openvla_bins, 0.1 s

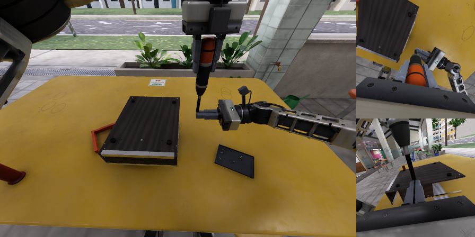R 76 -14 423, -100 1 9, 5 -71 71, 2. L 67 -133 305, 0 70 71, 99 -12 12, 34. Base. Head 0 45. Camera 480, 0 -71 -71

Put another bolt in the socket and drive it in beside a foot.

128 128 128 128 128 128 0 128 128 128 128 128 128 55 128 128 128 128 128
